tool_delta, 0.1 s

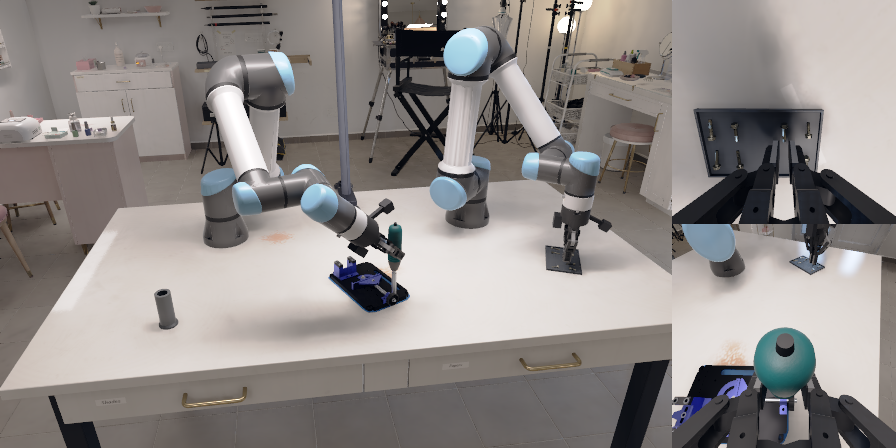R 124 621 1123, 63 66 40, 53 1 -85, 35. L 657 743 1302, 0 100 -1, -32 0 -95, 10. Camera 785, -1 44 90, 100 3 0

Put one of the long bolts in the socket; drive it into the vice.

R498500501500499500490
